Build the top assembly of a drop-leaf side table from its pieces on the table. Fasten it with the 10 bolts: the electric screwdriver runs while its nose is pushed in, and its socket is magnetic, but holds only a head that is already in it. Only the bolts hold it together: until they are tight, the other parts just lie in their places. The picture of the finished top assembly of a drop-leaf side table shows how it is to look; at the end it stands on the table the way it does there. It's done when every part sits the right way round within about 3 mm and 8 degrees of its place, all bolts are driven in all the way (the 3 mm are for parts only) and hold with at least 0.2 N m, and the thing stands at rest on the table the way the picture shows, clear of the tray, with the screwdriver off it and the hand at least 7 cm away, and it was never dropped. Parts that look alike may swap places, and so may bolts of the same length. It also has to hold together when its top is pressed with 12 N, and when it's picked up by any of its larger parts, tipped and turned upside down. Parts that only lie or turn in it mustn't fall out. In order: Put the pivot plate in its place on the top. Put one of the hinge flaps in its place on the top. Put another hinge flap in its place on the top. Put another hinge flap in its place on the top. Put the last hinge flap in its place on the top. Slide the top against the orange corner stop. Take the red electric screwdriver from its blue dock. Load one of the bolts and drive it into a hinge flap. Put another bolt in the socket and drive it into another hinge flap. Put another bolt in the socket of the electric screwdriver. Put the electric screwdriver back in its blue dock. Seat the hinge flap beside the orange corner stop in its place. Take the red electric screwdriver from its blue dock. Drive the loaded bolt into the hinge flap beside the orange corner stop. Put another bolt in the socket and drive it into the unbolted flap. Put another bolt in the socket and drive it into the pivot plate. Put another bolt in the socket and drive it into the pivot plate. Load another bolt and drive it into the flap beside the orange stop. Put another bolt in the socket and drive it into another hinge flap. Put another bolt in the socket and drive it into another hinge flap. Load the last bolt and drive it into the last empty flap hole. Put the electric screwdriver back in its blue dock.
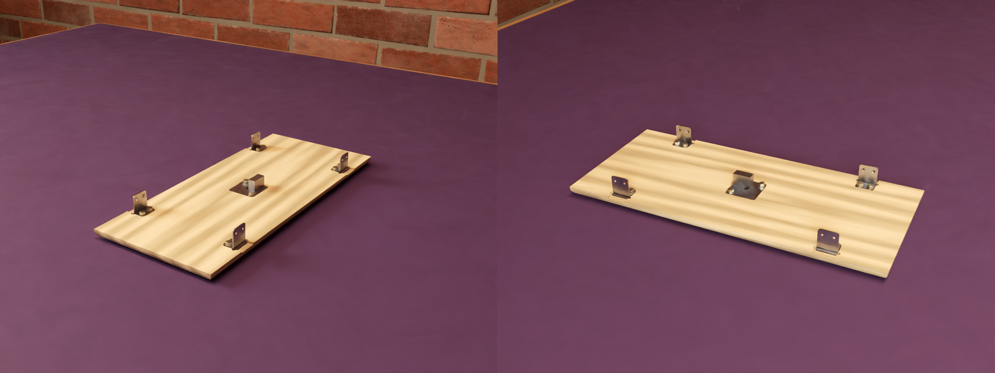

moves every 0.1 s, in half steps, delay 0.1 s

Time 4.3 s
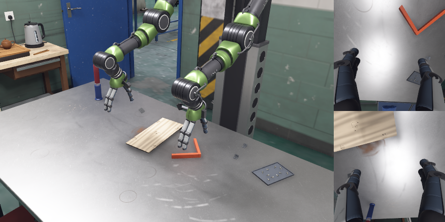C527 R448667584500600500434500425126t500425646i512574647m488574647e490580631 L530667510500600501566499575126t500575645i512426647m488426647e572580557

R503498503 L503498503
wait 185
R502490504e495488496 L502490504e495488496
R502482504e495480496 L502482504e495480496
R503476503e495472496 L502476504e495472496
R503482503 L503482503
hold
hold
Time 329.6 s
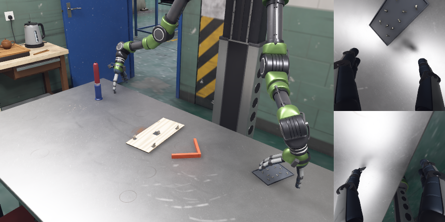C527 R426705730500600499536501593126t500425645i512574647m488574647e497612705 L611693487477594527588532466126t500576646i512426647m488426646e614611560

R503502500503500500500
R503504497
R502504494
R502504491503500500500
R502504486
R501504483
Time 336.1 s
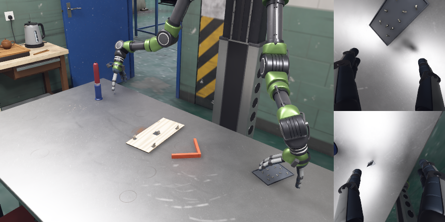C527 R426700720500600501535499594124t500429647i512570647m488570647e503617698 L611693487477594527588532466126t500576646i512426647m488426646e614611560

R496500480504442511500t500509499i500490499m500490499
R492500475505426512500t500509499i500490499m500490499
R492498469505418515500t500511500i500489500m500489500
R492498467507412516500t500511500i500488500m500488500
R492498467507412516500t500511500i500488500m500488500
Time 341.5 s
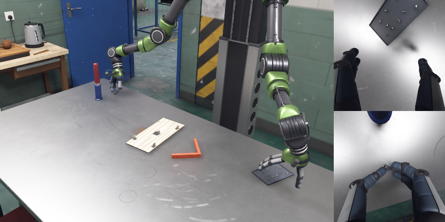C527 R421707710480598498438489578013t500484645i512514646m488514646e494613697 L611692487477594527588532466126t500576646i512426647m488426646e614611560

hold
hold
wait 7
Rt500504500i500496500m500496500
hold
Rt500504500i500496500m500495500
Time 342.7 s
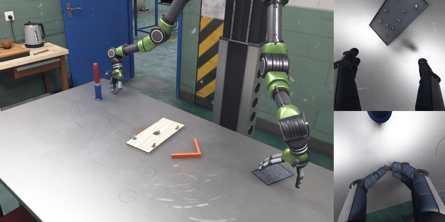C527 R421708710480598498438489578010t500486645i512513646m488513646e493612697 L611692487477594527588532466126t500576646i512426647m488426646e614611560

Rt500504500i500496500m500495500
Rt500504500i500496500m500495500
Rt500504500i500496500m500495500
Rt500504500i500495500m500496500
Rt500501500i500499500m500499500
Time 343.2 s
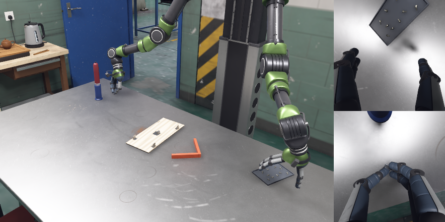C527 R421708710480598498438489578000t500492645i512507646m488506647e493612697 L611692487477594527588532466126t500576646i512426647m488426646e614611560

Rt500505498i500496498m500496498
Rt500508496i500494497m500494497
Rm500494497
hold
hold
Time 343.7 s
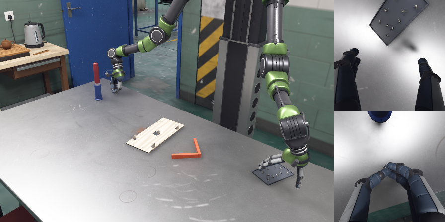C527 R421708710480598498438489578000t500495644i512504645m488503645e493612697 L611692487477594527588532466126t500576646i512426647m488426646e614611560

Rt500505498
Ri500495498
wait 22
R502496501
R502488501
R502482501
R502478501
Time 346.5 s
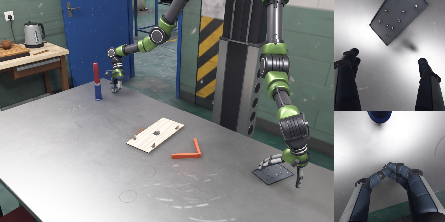C527 R421707710479598498438488578000t500495644i512504645m488503645e493612697 L611692487477594527588532466126t500576646i512426647m488426646e614611560

R503480500
hold
hold
hold
hold
hold
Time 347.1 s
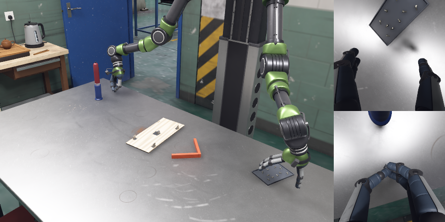C527 R422704710480598498438489578000t500495644i512504645m488503645e495613696 L611693487477594527588532466126t500576646i512426647m488426646e614611560

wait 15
Ri500495498
hold
hold
hold
R506492492500502500500
R517484480500504500500
R532478459500508500500
R549476439501510498500
R566480420501514498500
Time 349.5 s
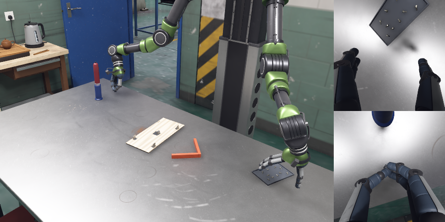C527 R423702708480598499440489579000t500495644i512504645m488503645e499616694 L611692487477594527588532466126t500576646i512426647m488426646e614611560

R577488403501516498500
R584494395501520498500
R587496395503520500500
R587496395503520500500
R585496397501520498500
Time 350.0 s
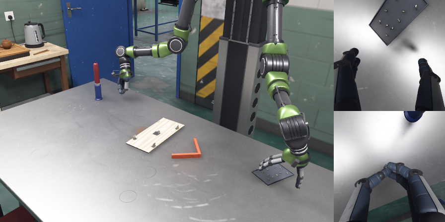C527 R437700689481598503449488585000t500495644i512504645m488503645e520622684 L611693486477594527588532466126t500576646i512426647m488426646e614611560

R585496397500520500500
R587498395500520500500
R587498395500520500500
R585498394501520498500
R586498392501520498500
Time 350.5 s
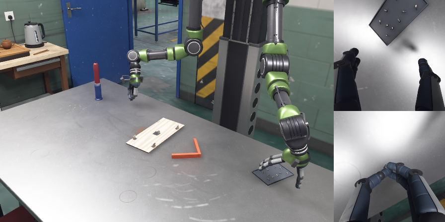C527 R454699668482598507461486591000t500495644i512504645m488503645e541623680 L611693486477593527588532466126t500576646i512426647m488426646e614611560

R585496391501520498500
R588496391500520500500
R586496392498520499500
R585498394498520499500
R582500394498520499500
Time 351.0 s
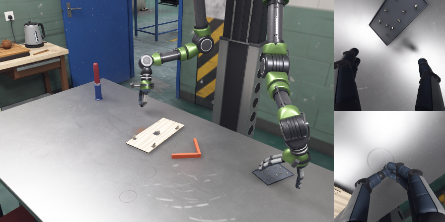C527 R471699646484598512474484595000t500495644i512504645m488503645e553621688 L611693486477593527588532466126t500576646i512426647m488426646e614611560

R579500394500520500500
R579500394500520500500
R575502403498518499500
R567506412500516497500
R553514432500512497500
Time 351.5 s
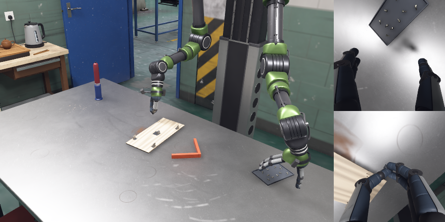C527 R487699625486598515488483598000t500495644i512503645m488503645e549621697 L611693486477593527588532466126t500576646i512426647m488426646e614611560

R537520450498508499500
R523524473
R512524486
R504520495
hold
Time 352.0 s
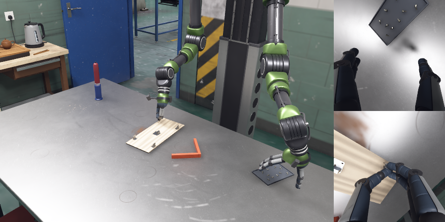C527 R495702615488598516493483598000t500495644i512503645m488503645e543622695 L611693486477593527588532466126t500576646i512426647m488426646e614611560

Ri500495498
hold
hold
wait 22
R502500501500502500500
R500502503500504500500
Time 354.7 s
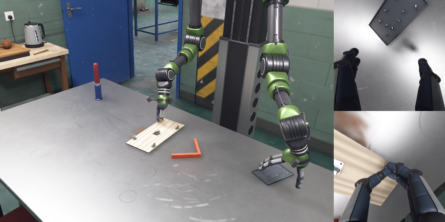C527 R495704615488598516493483598000t500495644i512503645m488503645e543622695 L611693486477593527588532466126t500576646i512426647m488426646e614611560

R500504503500508500500
R500504503
R500504503
hold
hold
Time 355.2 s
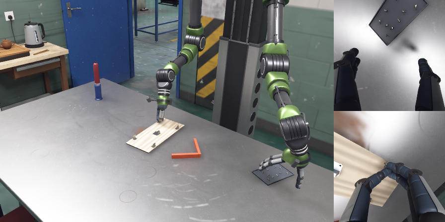C527 R495705615489598516497483599000t500495644i512503645m488503645e543622695 L611693486477593527588532466126t500576646i512426647m488426646e614611560

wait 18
Rt500504498
hold
R500500503
hold
hold
R500502500
hold
R498500499
hold
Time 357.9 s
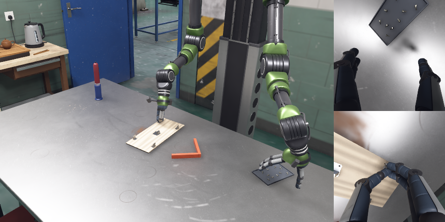C527 R495705615489598516497483599000t500495644i512503645m488503645e542622695 L611693486477593527588532466126t500576646i512426647m488426646e614611560

R499500502497500500500
R500502503492500501500
R502502504489498501500
R500502506486496501500
R500500506487496500500
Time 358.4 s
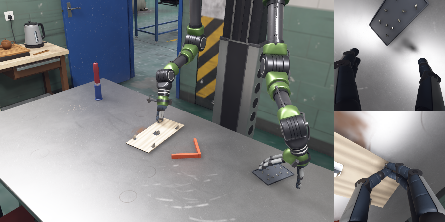C527 R495706615488599512496487599000t500495644i512503645m488503645e543622696 L611693486477593527588532466126t500576646i512426647m488426646e614611560

hold
hold
R500500503498500499500
hold
hold
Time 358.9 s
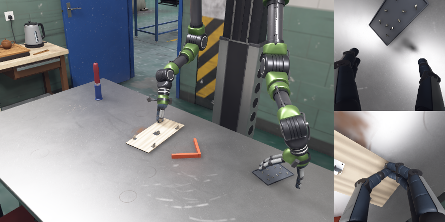C527 R495706615489599508495492600000t500495644i512503645m488503645e545621697 L611693486477593527588532466126t500576646i512426647m488426646e614611560

Ri500495497
hold
hold
Ri500495498
hold
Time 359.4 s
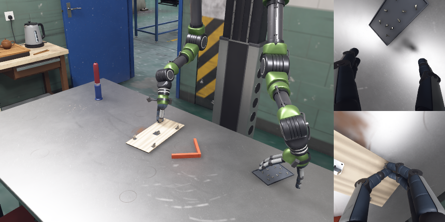C527 R495706615489599508495492600000t500495644i512503645m488503645e545621697 L611693486477593527588532466126t500576646i512426647m488426646e614611560

hold
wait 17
Rt500502499i500497499m500497499
Rt500501500i500499500m500499500
Rt500499500i500501500m500501500
Rt500497500i500503500m500503500
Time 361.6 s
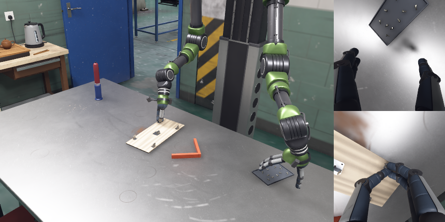C527 R495706615489599508495492600000t500495644i512504646m488503646e545621697 L611693486477593527588532466126t500576646i512426647m488426646e614611560

Rm500503500
hold
Rt500499500
hold
R499498502t500498500i500502500m500503500
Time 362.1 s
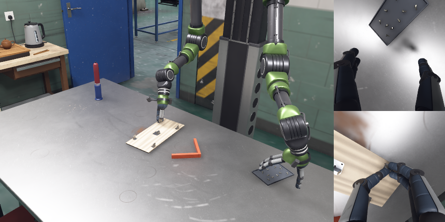C527 R495706615489599508495492600000t500492644i512506646m488506645e545621697 L611693486477593527588532466126t500576646i512426647m488426646e614611560

R499496502
R499492502t500494500i500506500m500507500
R500486503t500495501i500506501m500506501
R500478503t500492501i500509501m500509501
R500468503t500492501i500509501m500508501
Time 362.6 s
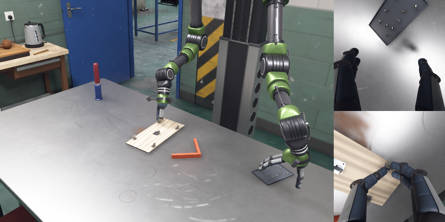C527 R495704615489599508495492600009t500486645i512512646m488512646e545621697 L611693486477593527588532466126t500576646i512426647m488426646e614611560

R500468503
R500476503
hold
Rm500501500
hold
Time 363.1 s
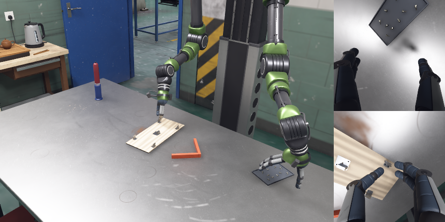C527 R495700615489599508495492600023t500479645i512520647m488519647e546621699 L611693486477593527588532466126t500576646i512426647m488426646e614611560

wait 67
R500494503
R499486502
R499478502
R499474502
R502476501
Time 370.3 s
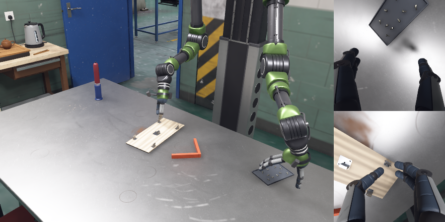C527 R495698615489599508495492600024t500479645i512520647m488520647e546621699 L611693486477593527588532466126t500576646i512426647m488426646e614611560

hold
hold
R500498503
hold
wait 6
B500498500
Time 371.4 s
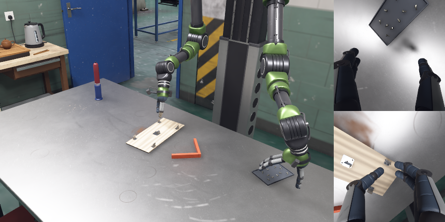C527 R495695615489599508495492600024t500479645i512520647m488520647e547621699 L611693486477593527588532466126t500576646i512426647m488426646e614611560

B499490500
B499475500
B498460500
B497450500
B497448500
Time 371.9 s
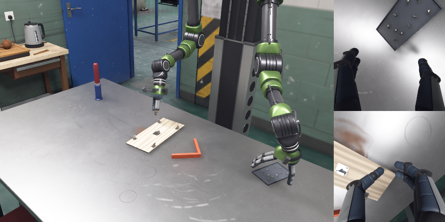C527 R487695623489599508495491599024t500479645i512520647m488520647e540621706 L603693494476593527588532466126t500576646i512426647m488426646e607611567

B497453501
B498466501
B499483500
hold
hold
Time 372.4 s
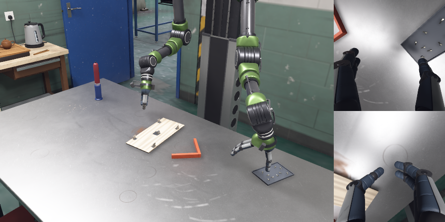C527 R473696637490599507495492600024t500479645i512520647m488520647e525621721 L589692509477594526589531466126t500576646i512426647m488426646e593611581

hold
hold
hold
hold
hold
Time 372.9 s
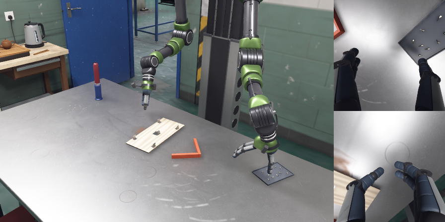C527 R474695636489599508495492600024t500479645i512520647m488520647e526621720 L590692508477593527588532466126t500576646i512426647m488426646e593611581

hold
hold
hold
hold
hold
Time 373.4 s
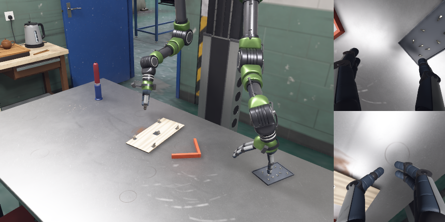C527 R474695636489599508495492600024t500479645i512520647m488520647e525621720 L590693507477593527588532466126t500576646i512426647m488426646e593611581

hold
hold
hold
hold
hold
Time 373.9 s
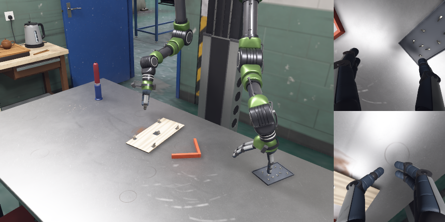C527 R474695636489599508495492600024t500479645i512520647m488520647e525621720 L590693507477593527588532466126t500576646i512426647m488426646e593611581

hold
hold
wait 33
R510500498498494499500t500493500i500507500m500507500
R531500492500484497500
R555502484500470494500t500493500i500507500m500507500
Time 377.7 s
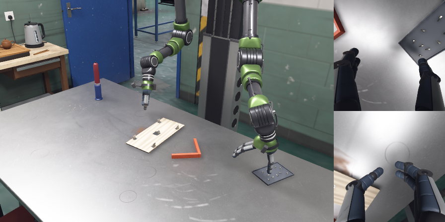C527 R475695636489599507493492599030t500476645i512523647m488523647e525621720 L590693507477593527588532466126t500576646i512426647m488426646e593611581

R579506475498456493500t500490500i500510500m500510500
R596508471498446490500t500493500i500507500m500507500
R607510467496442489500t500487500i500513500m500513500
R609510464496438489500t500495500i500506500m500505500
R611508463496438489500t500489500i500512500m500511500
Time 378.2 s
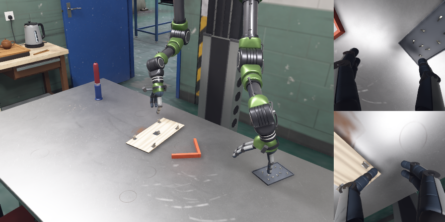C527 R491697630492600504462494592056t500463645i512536647m488536647e522620722 L590693507477593527588532466126t500576646i512426647m488426646e593611581

R608510463498438487500t500495500i500505500m500505500
R599512464498444487500t500488500i500512500m500513500
R584518469496452489500t500490500i500510500m500511500
R564526478497464492500
R543530487498476493500
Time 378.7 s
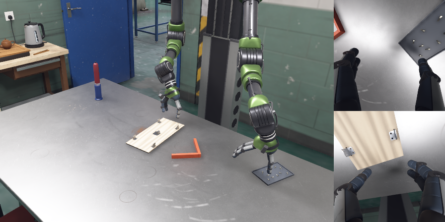C527 R511700623498600500430498571083t500449646i512549647m488550647e517622718 L590693507477593527588532466126t500576646i512426647m488426646e593611581

R525530495498486496500
R511524499
hold
hold
hold
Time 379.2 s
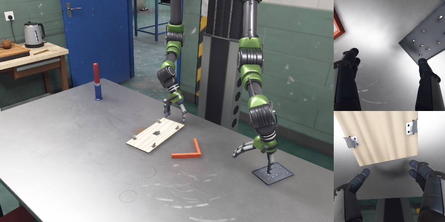C527 R516705622500600500424500565088t500447646i512552647m488552647e515622715 L590693507477593527588532466126t500576646i512426647m488426646e593611581

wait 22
R502504501
R503512500
R504518498
R501520498
R498516499500500500500
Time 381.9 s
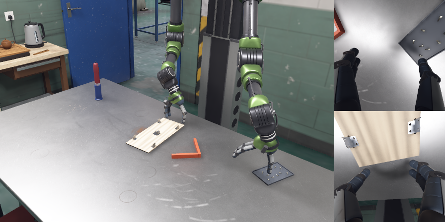C527 R516706622500600500424500565088t500447646i512552647m488552647e515622714 L590693507477593527588532466126t500576646i512426647m488426646e593611581

R494510495
R492506491
R490502487
R484500479500500500500
R479500472
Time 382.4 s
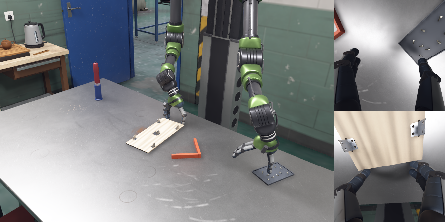C527 R515708620500600500424500565088t500447646i512552647m488552647e515623712 L590693508477593527588532466126t500576646i512426647m488426646e593611581

R474500462
R471500460
R474502462m500499500
R478502471
R484502479i500499499
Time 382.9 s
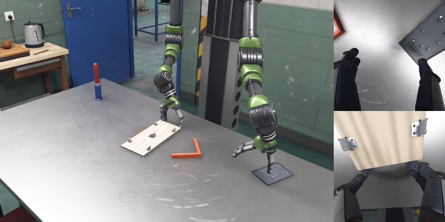C527 R511708613500600500424500565088t500447646i512552647m488552647e513623704 L590693507477593527588532466126t500576646i512426647m488426646e593611581

hold
Rm500499500
hold
Rm500499500
R499500502i500500501
hold
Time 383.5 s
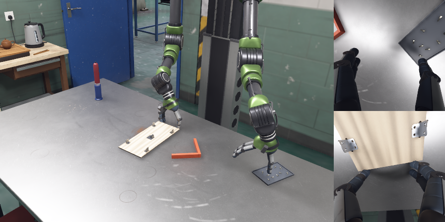C527 R509709610500600500424500565088t500447646i512552646m488552646e513623701 L590693508477593527588532466126t500576646i512426647m488426646e593611581

hold
hold
hold
Rt500499500
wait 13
Rt500500499
hold
hold
R500500503
R502496504
R502490507t500500501
R505480510
R505474510
R505470510
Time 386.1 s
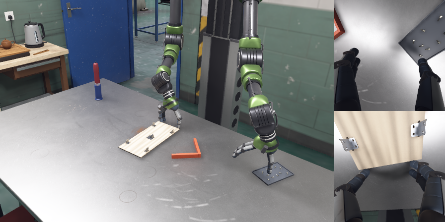C527 R509707611500600500424500565088t500447645i512552647m488552647e513623702 L590693507477593527588532466126t500576646i512426647m488426646e593611581

R503476508
hold
hold
R500496503
hold
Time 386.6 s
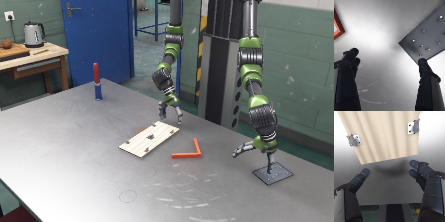C527 R510703612500600500424500565088t500447646i512552647m488552647e514623705 L590693507477593527588532466126t500576646i512426647m488426646e593611581

hold
hold
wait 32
R499492504500502500500 L488498511497504500500
R495482509500504500500 L466498524497512500500
R488474524499512502500 L441500542494522500500
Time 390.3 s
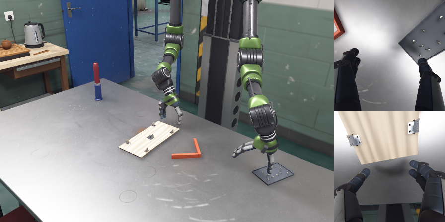C527 R510703612500600500424500565088t500447646i512552647m488552647e514623705 L590693508477594527588532466126t500576646i512426647m488426646e593611582

R479470540497522503500 L418502559493532502500
R469474561496536505500 L403504570490538502500
R457482579495548503500 L393506577490542502500
R448490595493558505500 L387506577489544501500
R443494607495562506500 L385504573490544502500
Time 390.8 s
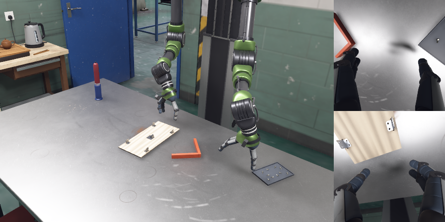C527 R505698620499600499436500577088t500447646i512552647m488552647e517622715 L574694518482595526579530447126t500576646i512426647m488426646e589617595

R443494609494564508500 L385502573490544502500
R443494607494564508500 L385502573490544502500
R448496598495558509500 L388502576490544502500
R457500584496550507500 L388502576489544504500
R469502561498536506500 L390502577489544504500
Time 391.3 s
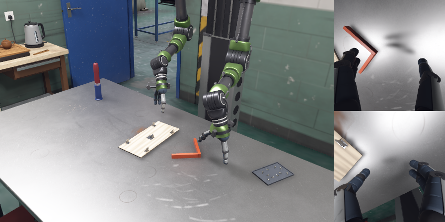C527 R493697640494600496474502597088t500447646i512552647m488552647e529616733 L552694532489597524559525423126t500576646i512426647m488426646e585621608

R482502537 L388502578489544504500
L387500580490544502500
L389502581490544502500
L387504580490544502500
L384504577490544505500
